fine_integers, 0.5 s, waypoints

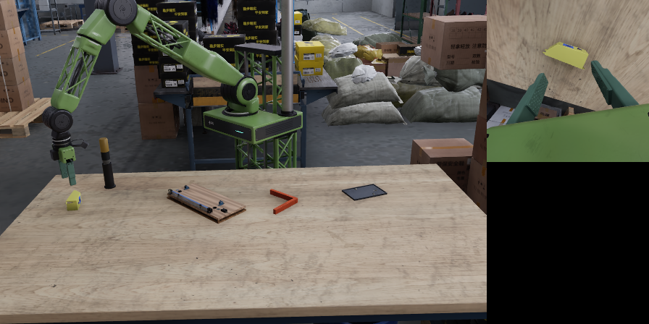R 899 -46 114, -1 -1 -100, 7 100 -1, 80. Base. Camera 1542 1710 845, -61 -70 -37, -74 67 -3
89925,-4643,11407,-1153,-31287,102,7971,0,0,0

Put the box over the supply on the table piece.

90305,-5103,8107,-1292,-31339,105,7971,7,-9,0
